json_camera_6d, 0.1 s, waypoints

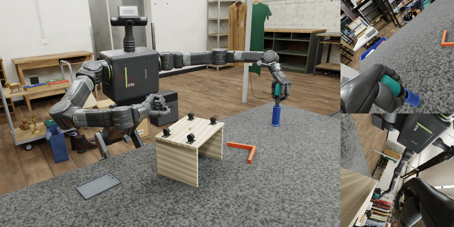R 2 -13 1044, 97 7 25, -18 -51 84, 0, tips 17 39 107, 19 51 108, 6 45 63, -10 43 56, -22 42 51. L 571 -85 1394, -5 95 31, -42 -30 86, 28, tips 15 -21 124, 24 -62 125, 6 -66 125, -10 -43 56, -22 -42 51. Base. Camera 600, -4 -93 -35
{"right": {"position": [0.002, -0.013, 1.044], "rotation": [-0.184, 0.858, 0.479, -0.185, -0.509, 0.841], "gripper": 0.000, "thumb": [0.017, 0.039, 0.107], "index": [0.019, 0.051, 0.108], "middle": [0.006, 0.045, 0.063], "ring": [-0.010, 0.043, 0.056], "little": [-0.022, 0.042, 0.051]}, "left": {"position": [0.571, -0.085, 1.394], "rotation": [-0.905, 0.091, -0.416, -0.424, -0.298, 0.855], "gripper": 0.028, "thumb": [0.015, -0.021, 0.124], "index": [0.024, -0.062, 0.125], "middle": [0.006, -0.066, 0.125], "ring": [-0.010, -0.043, 0.056], "little": [-0.022, -0.042, 0.051]}, "base": [0.000, 0.000, 0.000]}

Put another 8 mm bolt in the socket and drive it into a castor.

{"right": {"position": [0.002, -0.013, 1.044], "rotation": [-0.182, 0.864, 0.469, -0.184, -0.498, 0.847], "gripper": 0.000, "thumb": [0.020, 0.054, 0.097], "index": [0.023, 0.037, 0.098], "middle": [0.006, 0.044, 0.064], "ring": [-0.010, 0.043, 0.056], "little": [-0.021, 0.042, 0.051]}, "left": {"position": [0.571, -0.073, 1.399], "rotation": [-0.908, 0.099, -0.406, -0.417, -0.301, 0.858], "gripper": 0.013, "thumb": [0.015, -0.046, 0.116], "index": [0.023, -0.055, 0.123], "middle": [0.005, -0.050, 0.117], "ring": [-0.010, -0.043, 0.056], "little": [-0.021, -0.041, 0.051]}, "base": [0.000, 0.000, 0.000]}
